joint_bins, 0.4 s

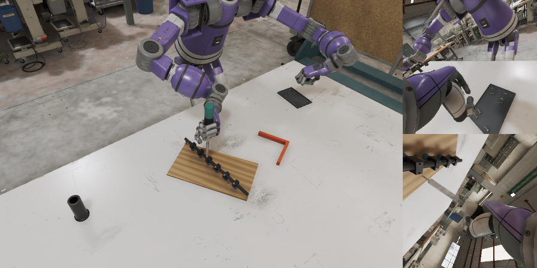R joints 108 62 -103 103 -10 -89 21, 581 -470 955, 12 -99 -2, 99 12 -3, 0, tips 35 64 103, 20 37 69, 5 36 68, -9 34 62. L joints 91 40 -56 73 109 -106 -86, 473 194 862, -19 -3 -98, 54 83 -12, 1, tips 18 -35 107, 18 -59 108, 6 -44 74, -10 -40 66. Torso joints 370. Base. Camera 1149 -800 1596, -61 39 -69, 53 85 1

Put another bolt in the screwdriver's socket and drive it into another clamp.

128 128 128 129 128 127 128 0 128 128 128 128 128 128 128 128 128 128 128 128 125 135 104 146 121 130 76 5 128 128 128 128 128 128 128 128 128 128 128 128 127 128 128 128
